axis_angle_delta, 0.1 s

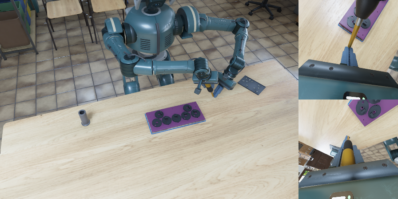R 437 174 224, -16 47 -87, -57 -76 -31, 30. L 407 262 89, 18 -50 -85, -94 -34 0, 2. Base. Camera 1074 -352 1031, -61 20 -77, 31 95 1

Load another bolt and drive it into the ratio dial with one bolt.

right position: -0.1 0.0 0.0; rotation: -0.06 0.03 1.00 0.5; gripper: 0.0
left position: 0.0 0.0 0.0; rotation: -0.75 -0.61 0.25 0.1; gripper: 0.0
base: 0.0 0.0 0.0
